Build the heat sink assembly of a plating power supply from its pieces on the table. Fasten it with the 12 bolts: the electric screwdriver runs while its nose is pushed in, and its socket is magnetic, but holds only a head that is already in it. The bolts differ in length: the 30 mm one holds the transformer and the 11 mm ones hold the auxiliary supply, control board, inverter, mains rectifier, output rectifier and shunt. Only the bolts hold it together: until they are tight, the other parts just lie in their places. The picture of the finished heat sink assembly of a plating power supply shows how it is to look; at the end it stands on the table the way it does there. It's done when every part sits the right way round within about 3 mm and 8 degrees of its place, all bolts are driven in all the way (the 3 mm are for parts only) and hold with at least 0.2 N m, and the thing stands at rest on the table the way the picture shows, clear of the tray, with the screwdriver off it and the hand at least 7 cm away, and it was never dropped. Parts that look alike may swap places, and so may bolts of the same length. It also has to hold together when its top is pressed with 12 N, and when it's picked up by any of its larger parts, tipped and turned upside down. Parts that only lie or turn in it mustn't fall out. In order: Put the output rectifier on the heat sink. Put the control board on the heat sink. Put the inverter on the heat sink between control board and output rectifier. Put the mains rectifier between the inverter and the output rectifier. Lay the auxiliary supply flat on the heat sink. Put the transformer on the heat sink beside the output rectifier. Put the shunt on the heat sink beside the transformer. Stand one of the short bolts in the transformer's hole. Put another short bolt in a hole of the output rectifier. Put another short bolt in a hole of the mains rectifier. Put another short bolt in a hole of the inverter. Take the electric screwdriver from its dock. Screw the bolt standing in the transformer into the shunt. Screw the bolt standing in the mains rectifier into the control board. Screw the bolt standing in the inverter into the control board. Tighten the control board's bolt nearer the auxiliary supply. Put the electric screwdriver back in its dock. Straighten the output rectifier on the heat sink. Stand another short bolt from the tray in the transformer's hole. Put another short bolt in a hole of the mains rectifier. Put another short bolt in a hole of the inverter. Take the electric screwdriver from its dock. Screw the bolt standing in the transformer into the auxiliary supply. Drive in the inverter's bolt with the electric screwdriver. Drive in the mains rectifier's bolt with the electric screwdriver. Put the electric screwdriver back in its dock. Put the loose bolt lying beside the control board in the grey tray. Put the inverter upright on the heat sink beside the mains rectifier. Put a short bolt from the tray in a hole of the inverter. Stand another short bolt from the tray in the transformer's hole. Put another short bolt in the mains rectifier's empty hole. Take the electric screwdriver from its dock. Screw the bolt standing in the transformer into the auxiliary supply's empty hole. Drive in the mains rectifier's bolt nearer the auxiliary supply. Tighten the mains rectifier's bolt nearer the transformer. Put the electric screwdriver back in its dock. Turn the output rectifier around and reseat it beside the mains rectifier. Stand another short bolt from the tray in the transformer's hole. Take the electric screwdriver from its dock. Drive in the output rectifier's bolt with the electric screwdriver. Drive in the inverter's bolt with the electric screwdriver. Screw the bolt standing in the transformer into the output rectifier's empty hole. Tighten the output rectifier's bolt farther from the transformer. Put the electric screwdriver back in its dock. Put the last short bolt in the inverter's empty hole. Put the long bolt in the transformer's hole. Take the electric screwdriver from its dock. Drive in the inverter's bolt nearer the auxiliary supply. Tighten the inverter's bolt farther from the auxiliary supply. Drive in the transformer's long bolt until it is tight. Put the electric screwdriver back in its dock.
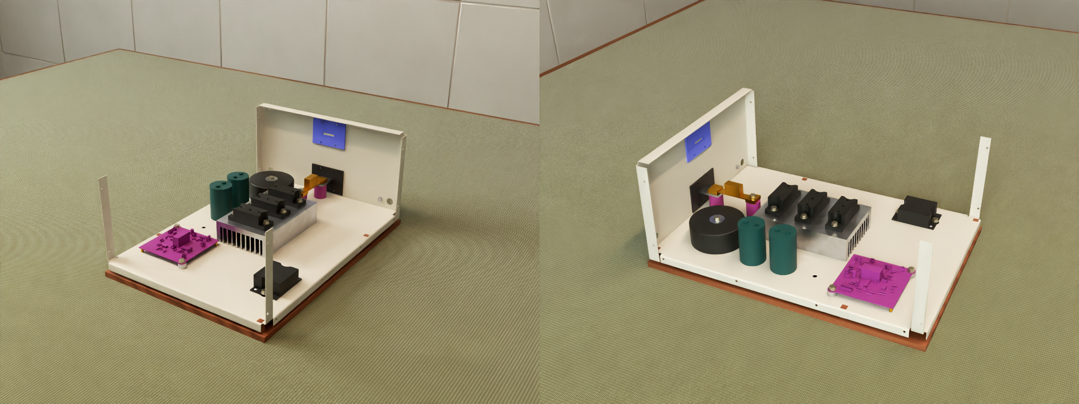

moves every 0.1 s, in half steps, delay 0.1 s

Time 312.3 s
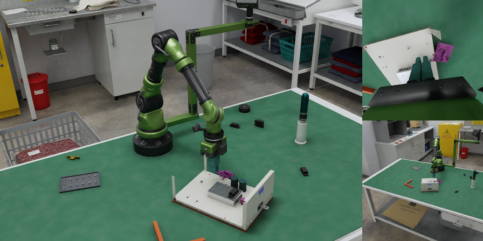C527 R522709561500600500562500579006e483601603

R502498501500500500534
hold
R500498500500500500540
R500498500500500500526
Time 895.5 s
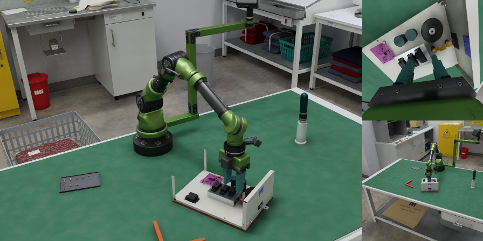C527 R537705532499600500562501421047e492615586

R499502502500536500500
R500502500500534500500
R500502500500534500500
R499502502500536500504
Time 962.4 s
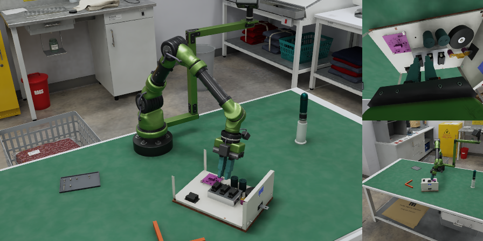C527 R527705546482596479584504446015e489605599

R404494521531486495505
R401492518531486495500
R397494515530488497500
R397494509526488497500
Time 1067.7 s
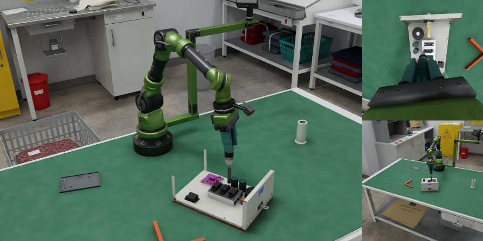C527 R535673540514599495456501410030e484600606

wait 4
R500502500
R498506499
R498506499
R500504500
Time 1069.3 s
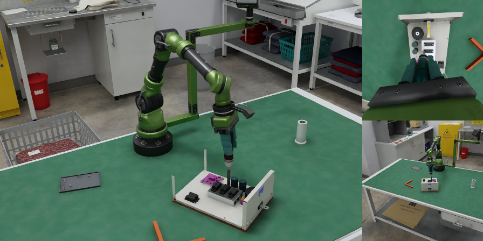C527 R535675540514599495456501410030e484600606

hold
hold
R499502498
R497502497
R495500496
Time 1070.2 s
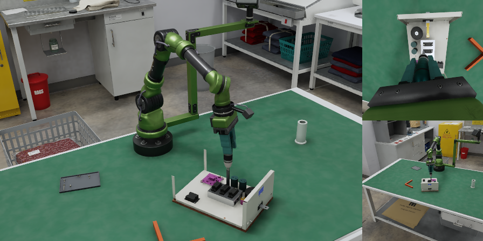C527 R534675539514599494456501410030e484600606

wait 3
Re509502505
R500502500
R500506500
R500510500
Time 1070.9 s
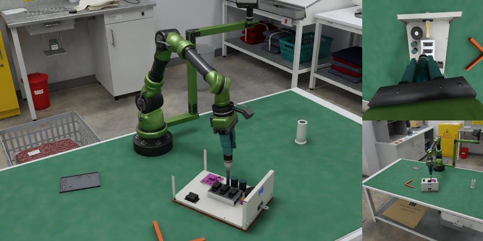C527 R534675539514599494456501410030e485600607

R500512500
R500512500
hold
hold
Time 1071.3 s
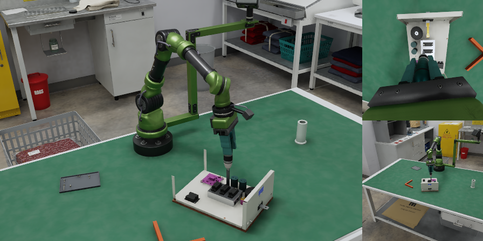C527 R534676539514599494456501410030e486601606

hold
hold
hold
hold
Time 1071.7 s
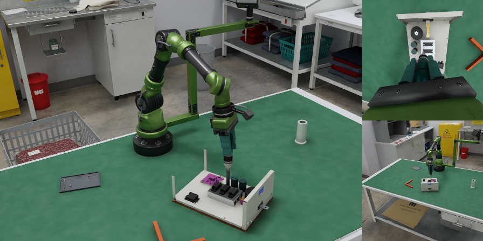C527 R534676539514599494456501410030e486601606

hold
hold
hold
hold
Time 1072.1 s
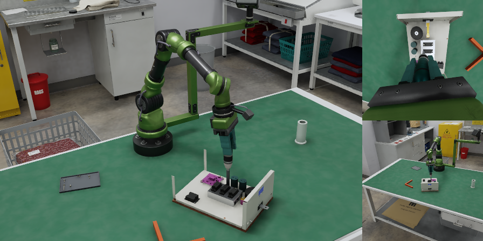C527 R534676539514599494456501410030e486601606

hold
hold
hold
hold
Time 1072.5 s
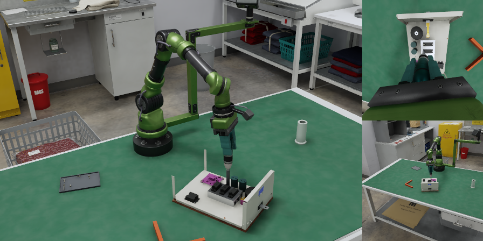C527 R534676539514599494456501410030e486601606

hold
R500504500
R500500500
hold
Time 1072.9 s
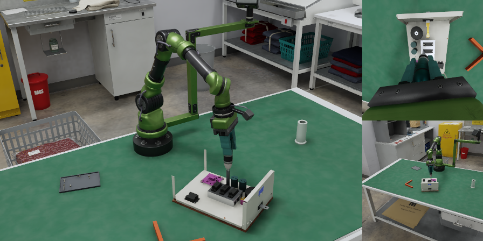C527 R534676539514599494456501410030e486601606

hold
hold
hold
hold
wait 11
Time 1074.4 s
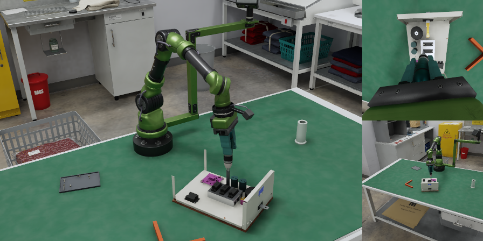C527 R534676539514599494456501410030e486601607

hold
hold
hold
hold
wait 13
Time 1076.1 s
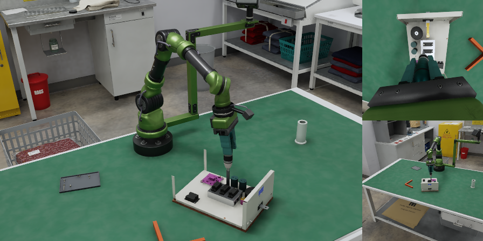C527 R534676539514599494456501410030e486601607

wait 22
R500502500
R500500500
R500496500
R500490500
R500482500
R500474500
R502474499
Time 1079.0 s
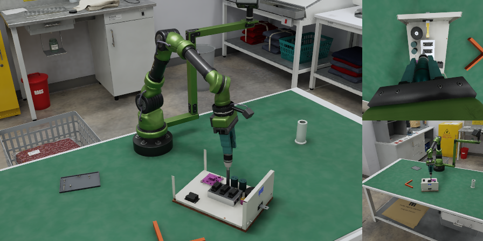C527 R534674539514599494456501410030e485600607

R506476493
R512478489
R517482486
R519484485
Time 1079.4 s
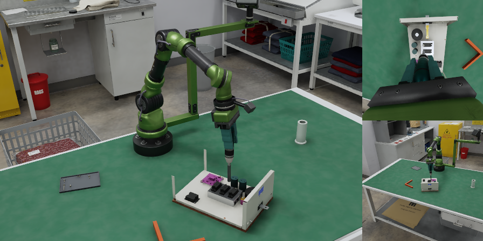C527 R536669538514599494456501410030e486601606

R519488487
R514490494498500501500
R509496498
hold
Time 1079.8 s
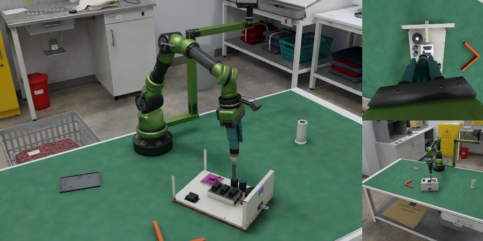C527 R539667536513599494456500410030e489603604

hold
hold
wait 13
R497500497
R493502489
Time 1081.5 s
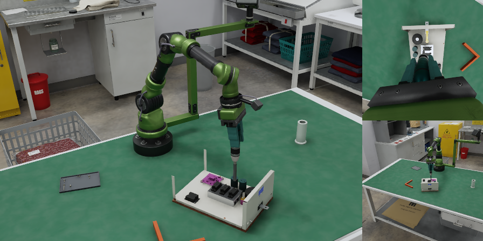C527 R540667536513599493456500410030e489603604

R487508475
R482516461
R479522458
R480524461
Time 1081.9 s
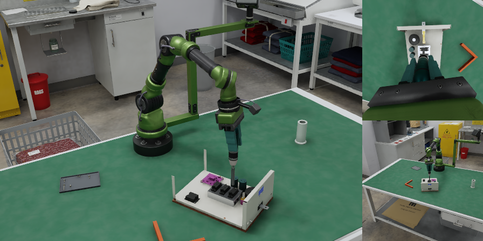C527 R537669531513599493456500410030e489604601

R485526473
R491524487
R497518497
R500510500
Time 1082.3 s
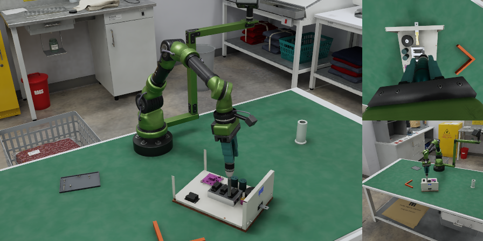C527 R534674525513599493456500410030e490607597

R501504502
R503502503
R503498505
R503498505
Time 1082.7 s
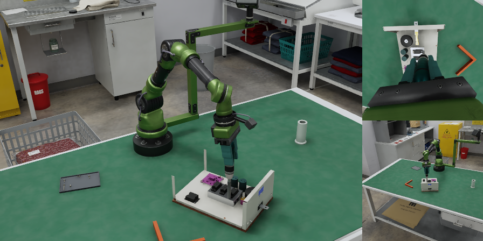C527 R534676525513599493456499410030e490607597

R503498505
R500498500502500499500
hold
R501498498
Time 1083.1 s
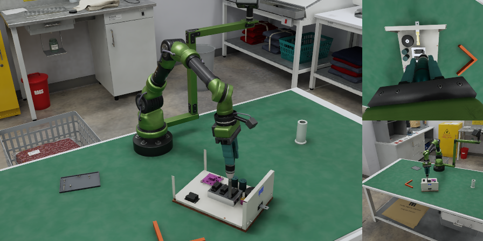C527 R535676526513599494456500410030e490607597

R502498499
R499498498
R495498496
R495498496
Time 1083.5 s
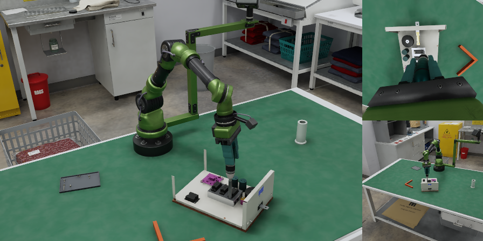C527 R535676525514599494456501410030e490607596

R497498495
R497498495
hold
hold
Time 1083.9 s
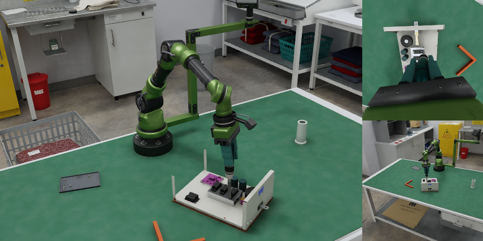C527 R534676524514599494456501410030e490607596

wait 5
R500496500
R500492500
R500484500
R500476500
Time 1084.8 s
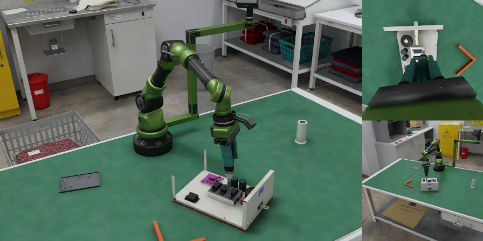C527 R534675524514599494456501410030e490607596

R502472501
R503474505
R506478514
R513484527
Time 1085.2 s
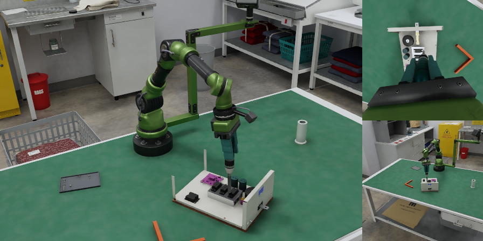C527 R534670525514599494456501410030e490607597

R518486537
R522486544498500501500
R519488541
R514492529
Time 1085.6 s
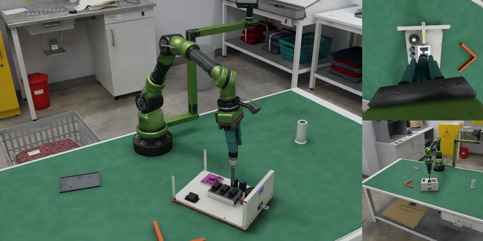C527 R538667533513599493456499410030e489604602

R508494515
hold
hold
hold
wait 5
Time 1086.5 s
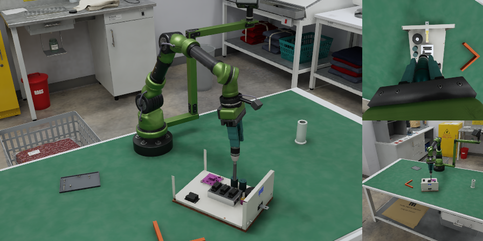C527 R540666536513599493456499410030e489602604

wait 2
R500500500
R502506501
R504512499
R507520498
R507524498
R505522497
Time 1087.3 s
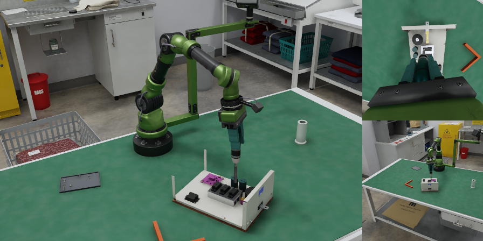C527 R541669536513599493456499410030e490603604

R504514499
R502506499
hold
hold
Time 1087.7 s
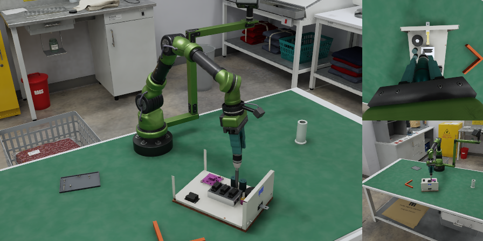C527 R542673535513599493456499410030e491604603

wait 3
R498500499
R498502499
R498504499
hold
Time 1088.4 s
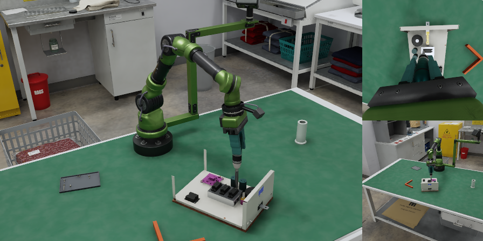C527 R541673535513599493456499410030e491604603

R500502500
hold
hold
R500500500
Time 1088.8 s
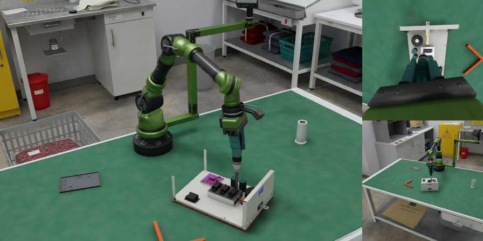C527 R541674535513599493456499410030e491604603

hold
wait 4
R499500502
R499502502
R499504502
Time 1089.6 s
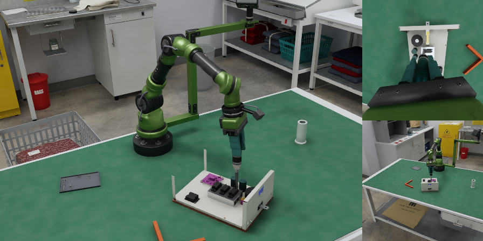C527 R541674535513599493456499410030e491604603

R499506502
hold
hold
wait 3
R499502502
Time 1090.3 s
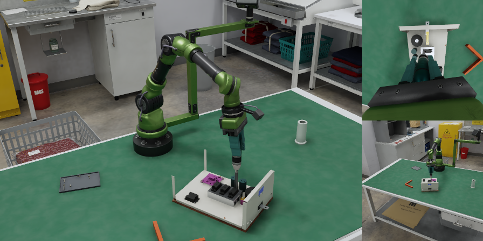C527 R541675535513599492456499410030e490604603

hold
hold
hold
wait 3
R503502503
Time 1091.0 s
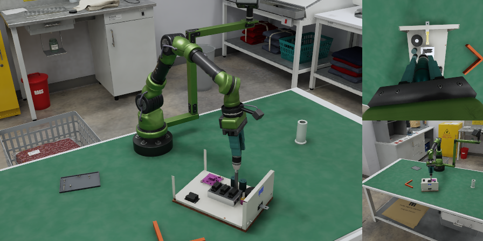C527 R541674535513599492456499410030e490604603

R503502505
R501500504
hold
R498500501
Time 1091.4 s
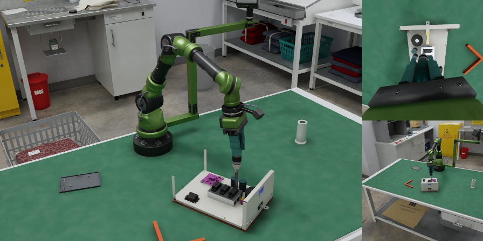C527 R541674536513599492456498410030e490604604

R498500499
R499498498
R501500496
R503500497
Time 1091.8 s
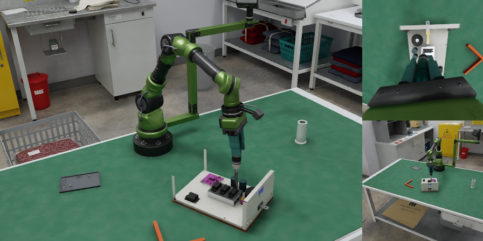C527 R541674536513599493456499410030e490604603

hold
R504498501
R503498503
R501500502
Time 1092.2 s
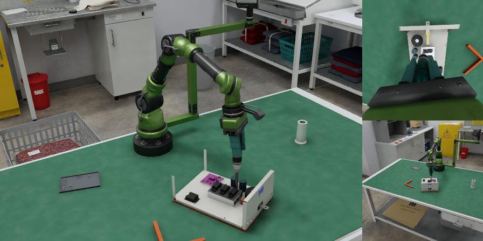C527 R542674535513599493456499410030e491604603

R498500501
hold
hold
hold
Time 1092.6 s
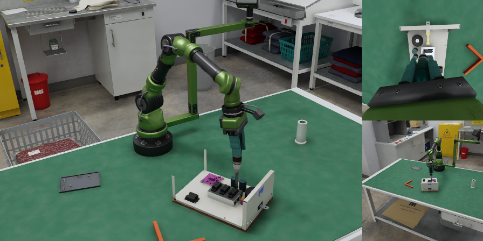C527 R541674536513599493456499410030e491604603

hold
hold
hold
Re511504505
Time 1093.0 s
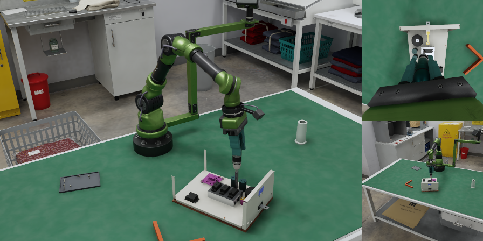C527 R541674536513599493456499410030e491604603

R500502500
R500504500
R500506500
R500508500
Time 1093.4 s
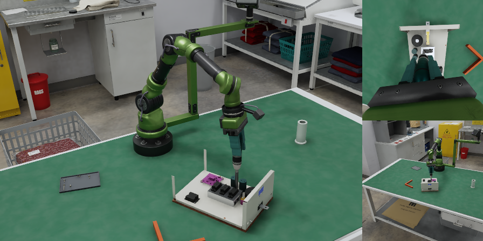C527 R541674535513599492456499410030e492604604

hold
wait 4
R498502501
hold
hold
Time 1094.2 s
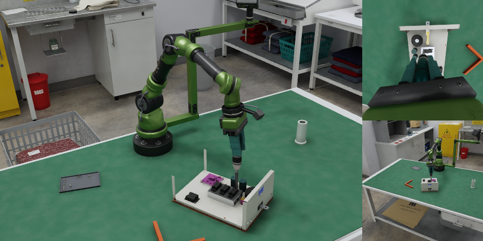C527 R541675535513599492456499410030e492604604

R500504500
hold
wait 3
R500502500
R500500500
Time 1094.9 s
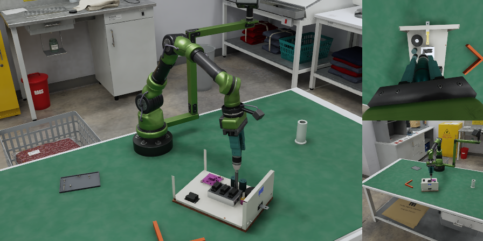C527 R541675535513599492456499410030e492604604

R500498500
R500492500
R498486499
R498478499
